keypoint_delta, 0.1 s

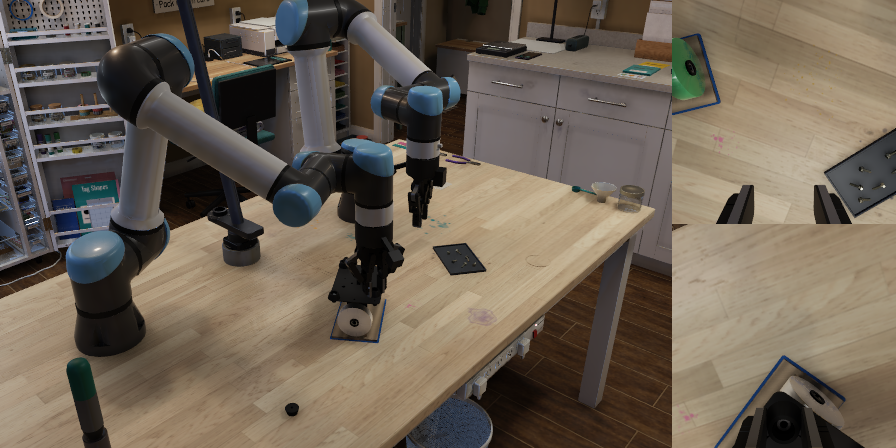R 66 709 1141, 1 100 1, -90 1 -44, 23. L 186 663 1375, 0 100 -1, 40 1 92, 40. Camera 855, -1 45 89, 100 2 0

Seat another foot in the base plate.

R500510500482500491523500511 L542495519501500501501500501
